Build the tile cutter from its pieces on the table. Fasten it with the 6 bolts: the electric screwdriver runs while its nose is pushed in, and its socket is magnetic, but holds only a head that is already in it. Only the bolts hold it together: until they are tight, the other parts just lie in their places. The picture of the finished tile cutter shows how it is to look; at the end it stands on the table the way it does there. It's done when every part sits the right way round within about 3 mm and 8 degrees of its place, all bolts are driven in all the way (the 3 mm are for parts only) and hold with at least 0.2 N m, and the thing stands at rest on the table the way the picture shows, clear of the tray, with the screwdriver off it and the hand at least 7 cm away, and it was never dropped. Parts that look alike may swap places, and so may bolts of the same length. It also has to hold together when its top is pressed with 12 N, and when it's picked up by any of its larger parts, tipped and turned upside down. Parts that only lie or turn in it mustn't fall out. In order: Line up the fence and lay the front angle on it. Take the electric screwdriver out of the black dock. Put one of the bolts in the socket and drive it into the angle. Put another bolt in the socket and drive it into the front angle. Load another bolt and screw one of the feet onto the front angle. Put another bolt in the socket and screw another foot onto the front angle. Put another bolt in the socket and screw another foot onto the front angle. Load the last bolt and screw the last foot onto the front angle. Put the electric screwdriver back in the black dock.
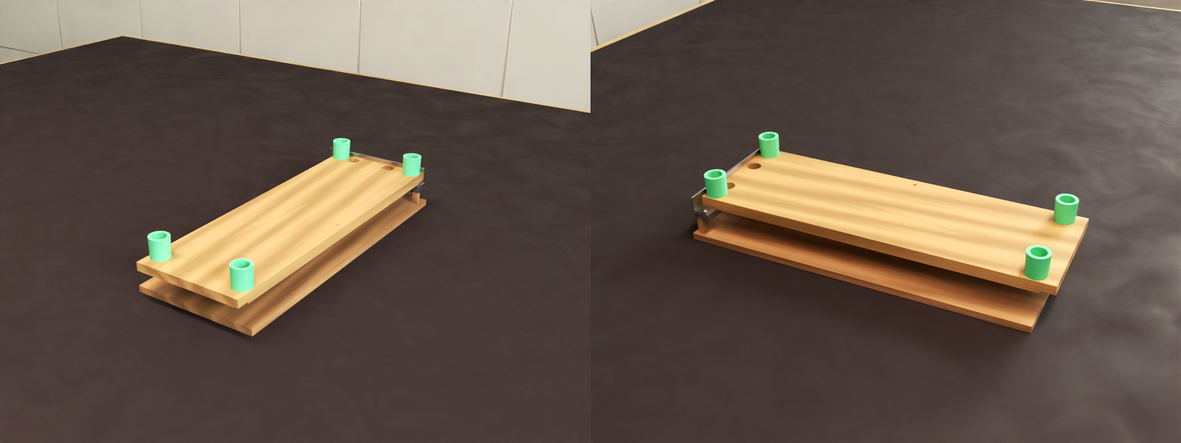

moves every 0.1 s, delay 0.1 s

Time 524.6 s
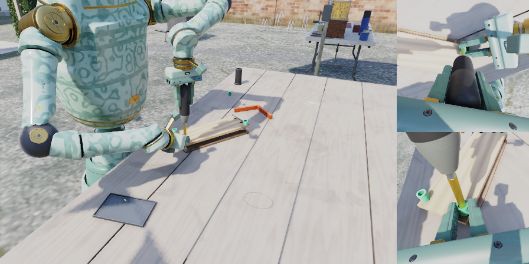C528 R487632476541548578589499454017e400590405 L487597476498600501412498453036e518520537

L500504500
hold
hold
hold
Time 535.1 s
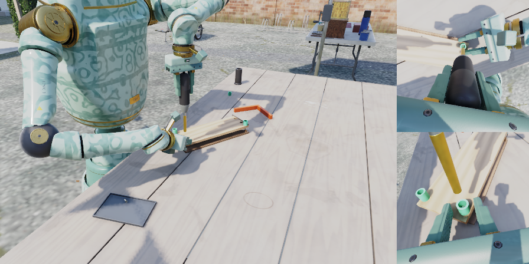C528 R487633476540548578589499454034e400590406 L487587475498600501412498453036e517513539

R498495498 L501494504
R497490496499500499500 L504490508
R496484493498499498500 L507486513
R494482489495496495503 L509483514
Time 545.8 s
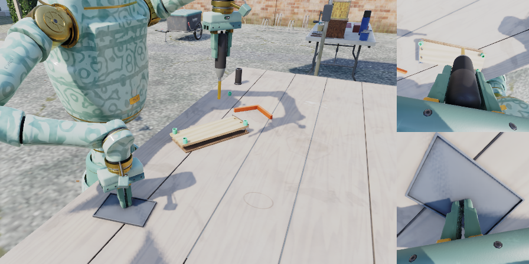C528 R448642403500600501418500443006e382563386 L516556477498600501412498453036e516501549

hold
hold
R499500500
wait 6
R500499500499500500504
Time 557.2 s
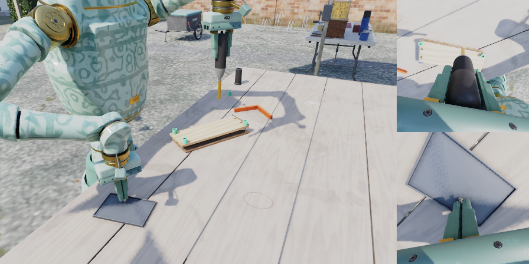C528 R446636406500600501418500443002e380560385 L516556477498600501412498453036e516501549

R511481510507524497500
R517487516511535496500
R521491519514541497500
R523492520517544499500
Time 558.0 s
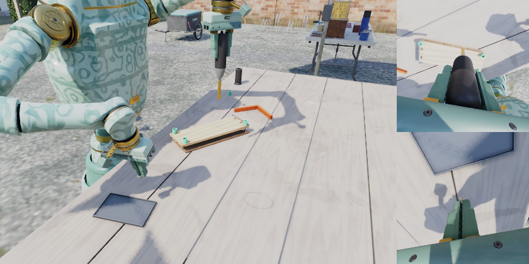C528 R461624419518595527408506540002e383559384 L516556477498600501412498453036e516501549

R523492520524542508500
R522491520525540510500
R522491519526538512500 L499498499
R522490520527537514500 L497499497
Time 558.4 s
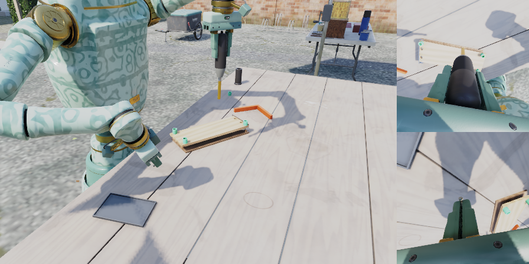C528 R472621427530585544449475582002e385563385 L516556477498600501412498453036e516501549

R522490519528536515500 L496500494
R522491519529535517500 L494501491
R521491519530533519500 L493502488
R522490519532531520500 L492503486
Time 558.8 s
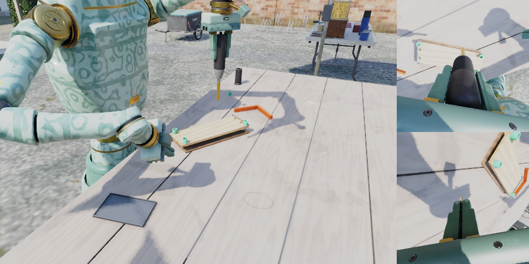C528 R482617434539571558504436576002e389567387 L515557475498600501412498453036e515501547

R522489519532528521500 L492502486
R522489520533526522500 L492502486
R521490520533524523500 L493502486
R521490519534523525500 L493503486
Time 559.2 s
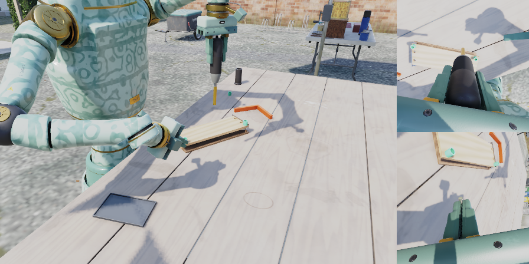C528 R491614442546554570553420528002e395572390 L512558469498600501412498453036e514502541

R521490518535520526500 L493502486
R522489519536518527500 L492502486
R521489518535515526500 L492502486
R519490517534512526500 L492502487
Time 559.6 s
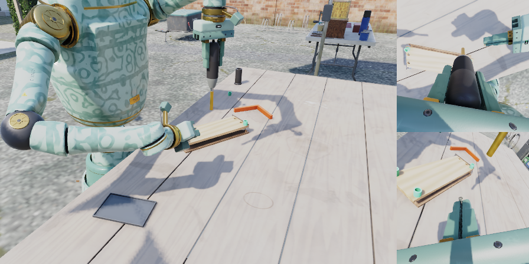C528 R500610450552535578580448470002e402577393 L509560462497600501412498453036e511503534

R516492514529509522500 L494501489
R512493510521506516500e509510512 L496500492499501500500
R507496506512503509500 L497500496
R502498503505501504500
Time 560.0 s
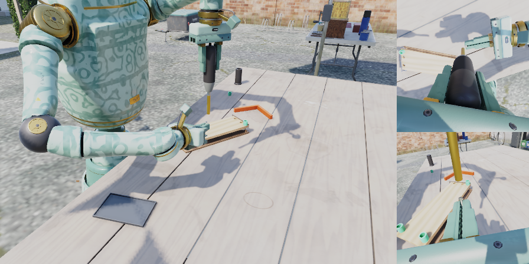C528 R507607456554518582584493446002e407582398 L507561457497600501412498453036e509504530

hold
hold
hold
hold
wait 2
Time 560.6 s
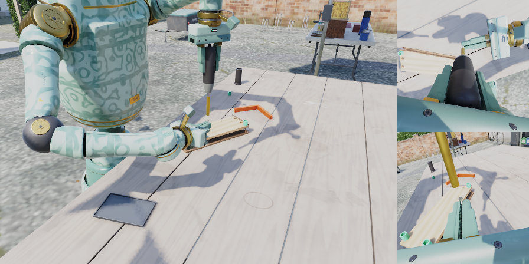C528 R508607457554516582584499445002e408582399 L507562457497600500411498454036e509504529

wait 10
R499499501500500500490
L499501500
L500504500
R500500500 L500506500
L500507500
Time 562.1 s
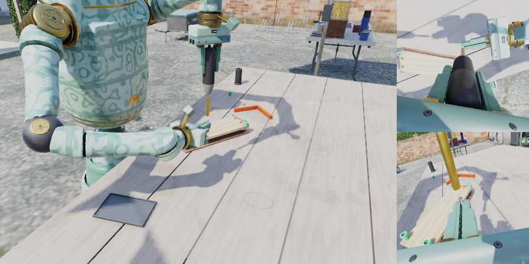C528 R507607457554516582584499445001e408582399 L507563457497600500411498454036e510505529

L500505501
R499498500 L499502501
hold
hold
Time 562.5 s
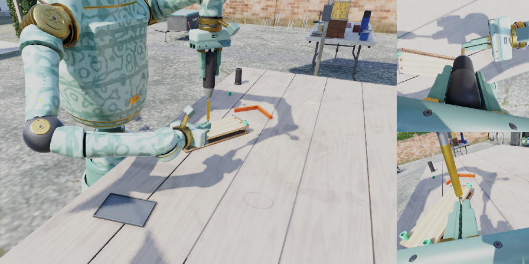C528 R508607457554516582584499445001e408582399 L507565457497600500411498454036e510506529

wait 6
L500499500
L499500500
L499501500
L499501500
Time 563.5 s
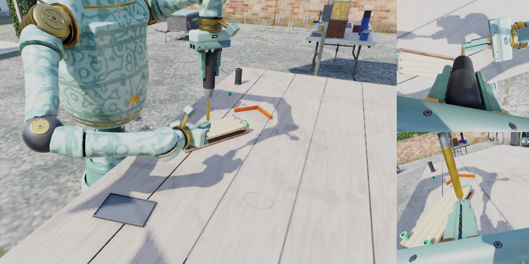C528 R507606457554516582584499445001e408582399 L507566457497600500411498454036e510506529

L499501500
L499502501
R500499501 L499503501
R500498501500500499500e498506505 L500504501
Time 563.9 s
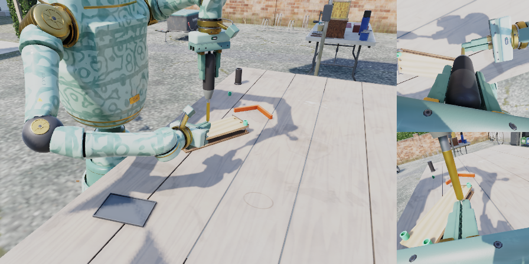C528 R507607457554517582584499445001e408582399 L507567457498600500411498454036e510507529

R500498501503500497500 L500503500
R500497501507500495500e496518516 L499504500
R500497502508500494500
R501497502508501494500e498519520 L500503501
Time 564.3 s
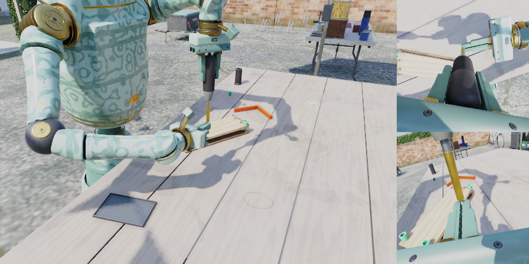C528 R507607457554512583584498445001e407586403 L507568456497600500411498454036e510508529

R501497502507500495500
Re500509511
R500497501502500499500 L499501500
R499497501 L499500500
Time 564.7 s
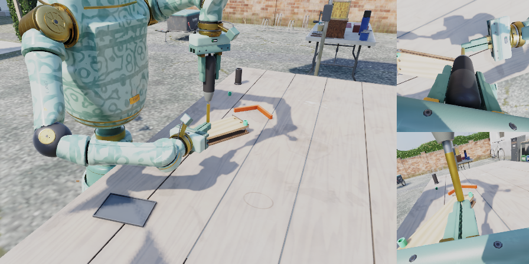C528 R508607457555502583583498445002e406592409 L507568457497600500412498453036e511508529

L499499500
L499498501
hold
hold
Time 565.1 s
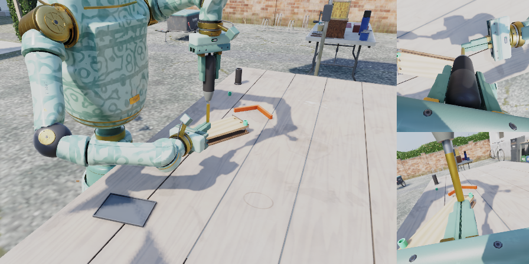C528 R508607457555501583583498445001e406592409 L507568457497600501411498454036e510508529

hold
hold
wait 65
R500499500500500500515
hold
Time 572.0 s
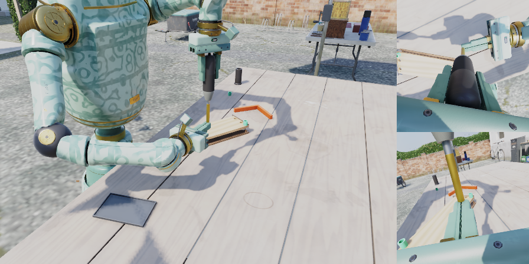C528 R508607457555501583583498445001e406592409 L507568457498600500411498454036e511508529

hold
R499500501 L500498500
hold
L499495500
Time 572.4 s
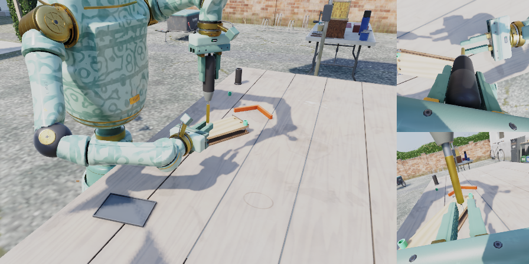C528 R508606457555501583583498445015e406592409 L507568457497600500411498454036e511508529

R499500500e499504505 L499491501
R497500497 L502486505
R494500493500500500504e494502502 L505485511
R492500495499500500500 L510489522
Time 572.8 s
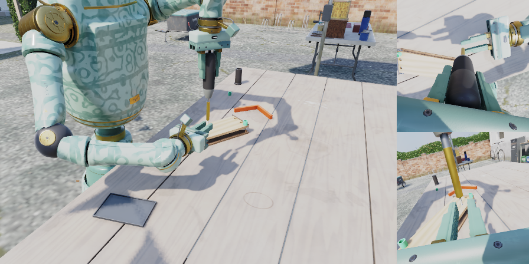C528 R507607457555501583583498445015e405593410 L507565457497600500411498454036e510506530

R491502501498499501500 L515495533
R494503512496498501500 L519500541
R497505525495497502500 L520502544
R498506533495497503500 L521503545501499500500
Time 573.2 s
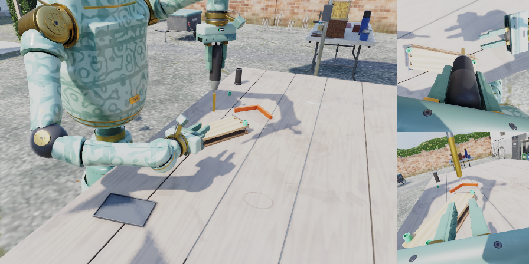C528 R504608457554504584584498446019e403593410 L513563470498600500411498454036e515505542

R498506536495497503503 L521502545
R499506536494497502500 L521503545
R499507536494497502505 L521503545
R498507536494496503500 L521504544
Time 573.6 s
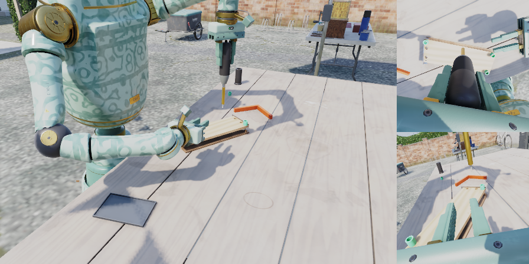C528 R504610470550511586586497450022e406594411 L521565486498600500412498453036e520506561

R499506536494496503500 L520503544
R499507536494497503500 L520503544
R498506536495497503503 L521504544
R497506536495497503500 L521504545
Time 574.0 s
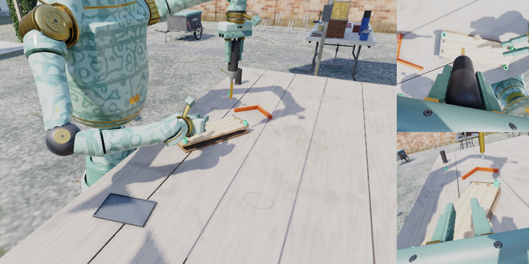C528 R504614487545522587589496455024e412594414 L531567507498600500412498453036e520510579

R498506535494497502500 L520504545
R498507535494496502500e519501512 L519504544
R498507536494496503504 L520503543
R499506535494497503500 L520503543
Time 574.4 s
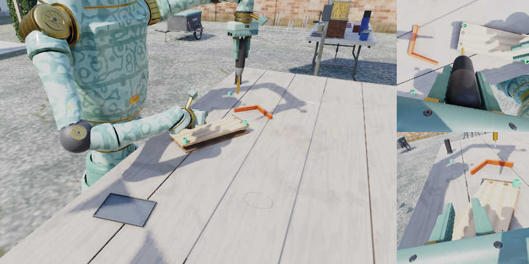C528 R503617503539530587591496460027e419594418 L540569526497600500412498453036e517515594

R498506535494497503500 L521502545
R498506535494496503500 L521503545
R499506535494496503504 L521503543
R499506534495497503500 L520504542
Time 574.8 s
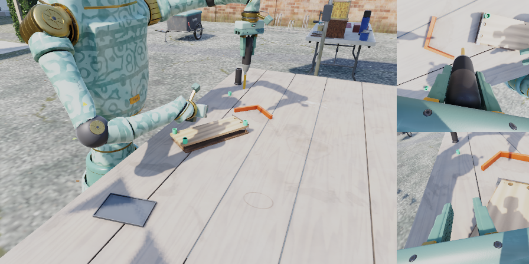C528 R503620518533539586594497465031e428594425 L549571545497600500412498453036e511519606

R499506531495497502500 L518503539
R498505524496498501500 L514501531
R498503516497498501500 L510500521
R498501508 L505500511
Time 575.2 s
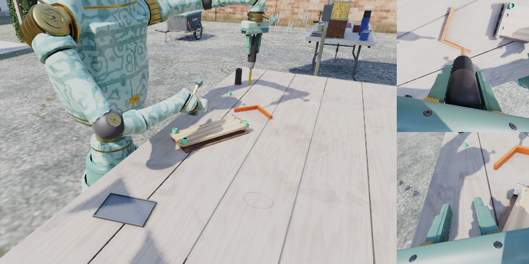C528 R503622530529546584595498469035e435593434 L556573560497600500412498453036e507522613

hold
hold
R500499500
hold
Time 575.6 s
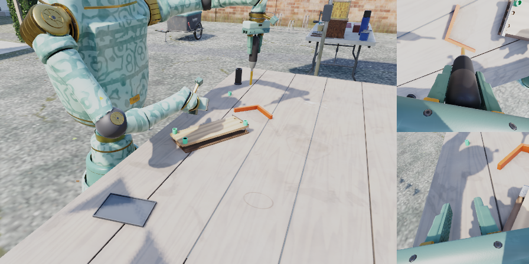C528 R502623533527548584595498470035e437593435 L558574564498600500412498453036e507523614

hold
hold
B500504500
B500510500
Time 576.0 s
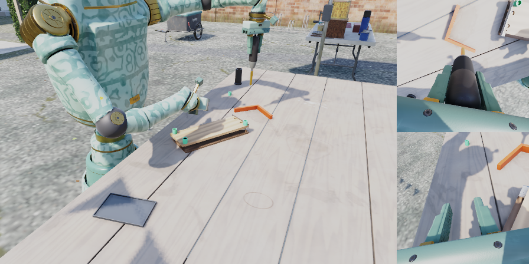C528 R502623533527547584595498470035e437593435 L558574564498600500412498453036e507523614

B500517500
B500523500
B500529500
B500534501
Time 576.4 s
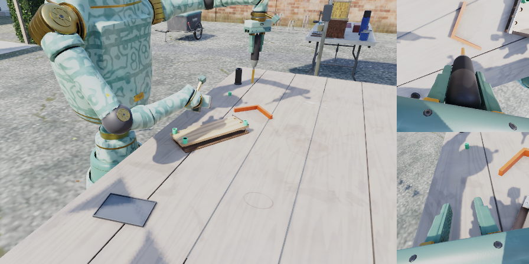C528 R506623540527547584595498470035e440593441 L562574571498600500412498453036e510523620

B499540501
B499544500
B500547500
B500550501
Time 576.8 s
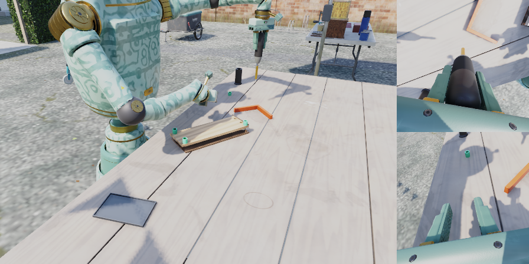C528 R513623556527548584595498470035e446593456 L569574587498600500412498453036e516523635

B500553501
B500554500
B499555500
B499552501
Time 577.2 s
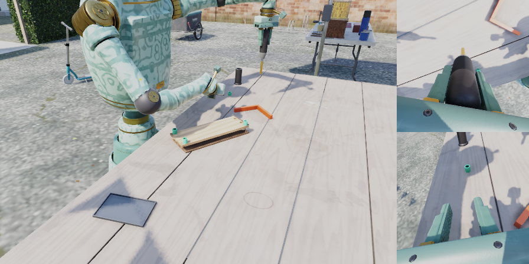C528 R523623577527548584596498470035e456593476 L578574608498600500412498453036e526523655

B500551501
B500549500
B500546500
B500542501
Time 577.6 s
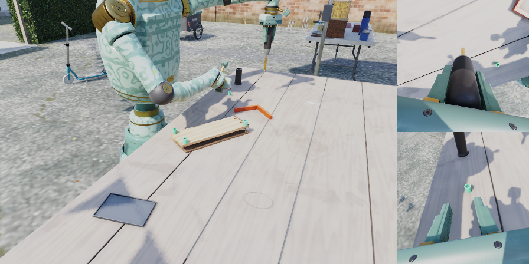C528 R532623596527548584596498471035e465593496 L587574628497600500412498453036e535523675

B499537501
B499531500
B500526500
B500520500
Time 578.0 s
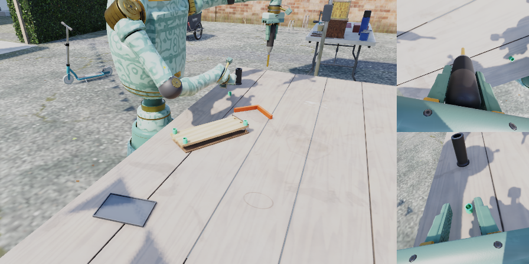C528 R538623610527548584596498471035e472593511 L593574641498600500412498452036e541523690

B500513500
hold
R498499499
hold
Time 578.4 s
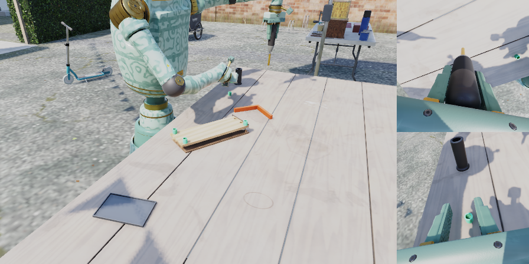C528 R540623614527548584596498471035e475593516 L596574646497600500412498452036e544523695

hold
hold
hold
hold
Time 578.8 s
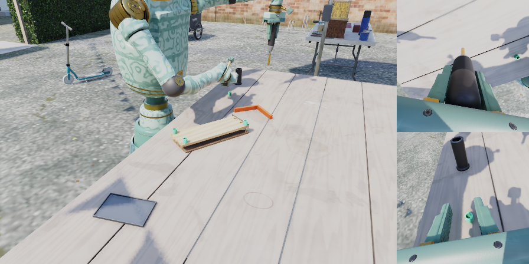C528 R540623614527548584596498471035e475593516 L595574645498600500412498452036e544523695

hold
hold
hold
hold
hold
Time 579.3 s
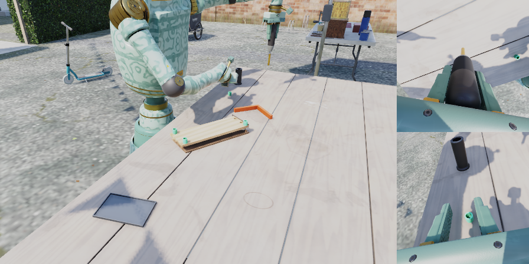C528 R540623614527547584596498471035e475593516 L595574645498600500412498452036e544523695

hold
hold
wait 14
R499501500
R500504500
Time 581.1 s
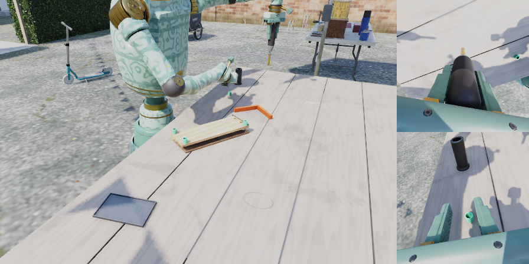C528 R540623614527547584596498471035e475593516 L595574645498600500412498452036e544523695

R500508501500500500503
R500513502
R500518503500500500494
R500520502
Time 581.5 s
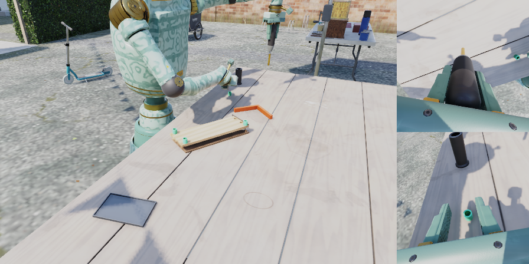C528 R540627615526547584596498471038e474594517 L595574645498600500412498452036e544523695

R500519502500501500500
R501519502
R501517503
R501514504
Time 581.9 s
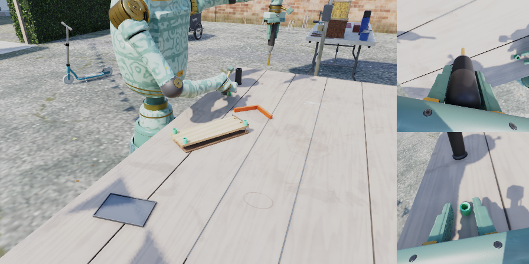C528 R540636616527547584595498470031e472596521 L595574645498600500412498452036e544523695

R501510505499500500503
R501507505
R501505505500500500495
R501503504
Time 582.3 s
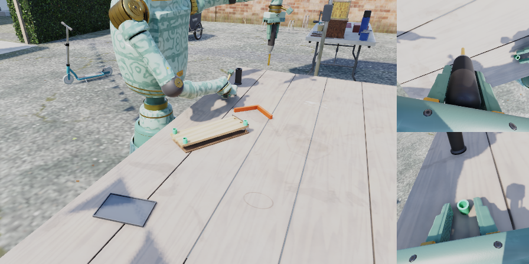C528 R541640618527548584595498470034e473597525 L595574645498600500412498452036e544523695

R500501502
hold
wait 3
R500500500
hold
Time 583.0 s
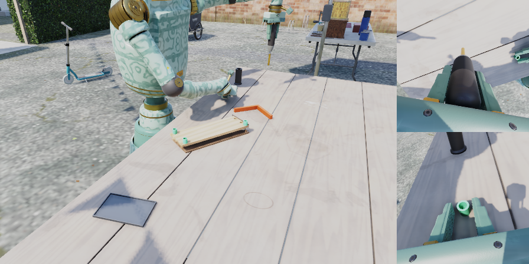C528 R541641619527548584595499470029e473597527 L595574645498600500412498452036e544523695

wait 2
R499499500
hold
R499500500500500500497
hold
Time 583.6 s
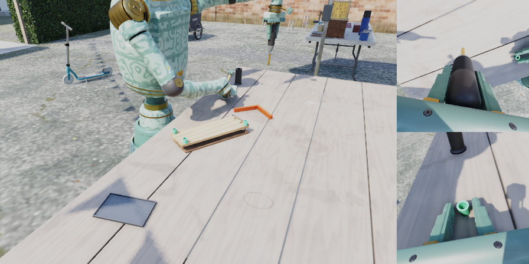C528 R541641619527548584595499470029e473597527 L595574645498600500412498452036e544523695

R499499500500500500497
hold
R500499500500500500497
hold
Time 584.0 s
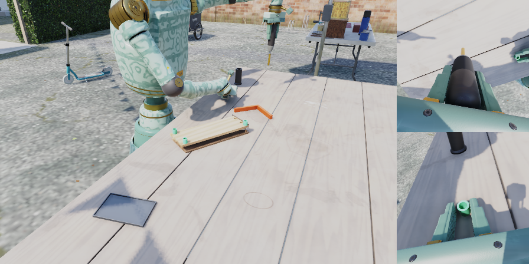C528 R541641619527548584595499470023e473597527 L595574645498600500412498452036e544523695

R500500500500500500497
hold
R499500499500500500497
hold
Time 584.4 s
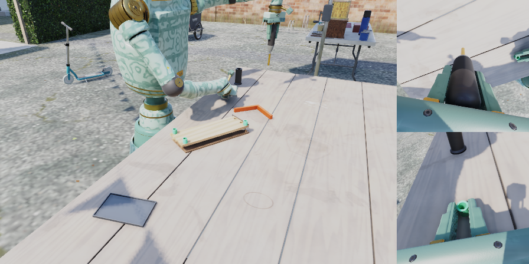C528 R541641619527548584595499470018e473597527 L595574645498600500412498452036e544523695

hold
hold
hold
hold
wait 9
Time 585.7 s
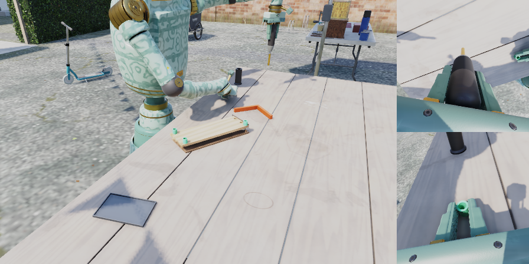C528 R541641619527547584595499470017e473597527 L595574645498600500412498452036e544523695

hold
hold
hold
hold
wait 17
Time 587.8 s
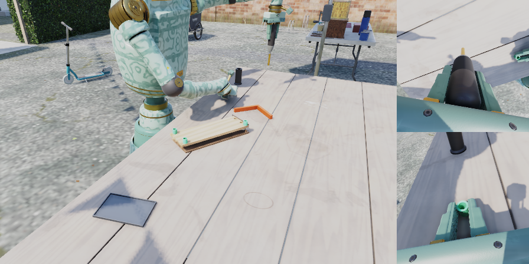C528 R541641619527548584595499470017e473597527 L595574645498600500412498452036e544523695

hold
hold
hold
hold
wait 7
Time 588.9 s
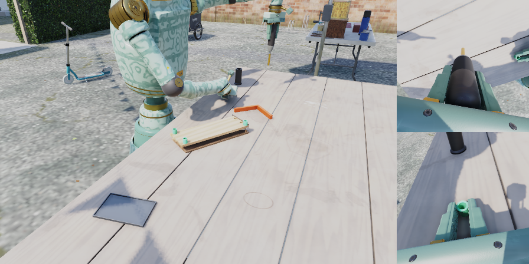C528 R541641619527548584595499470017e473597527 L595574645498600500412498452036e544523695

hold
hold
hold
hold
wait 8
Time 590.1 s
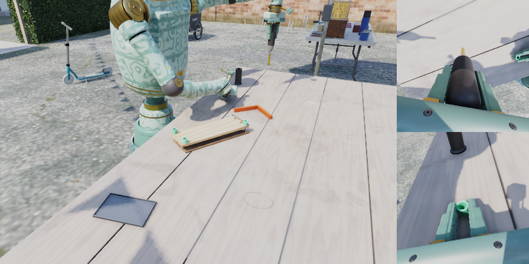C528 R541641618527548584595499470017e473597527 L595574645498600500412498452036e544523695

hold
hold
hold
hold
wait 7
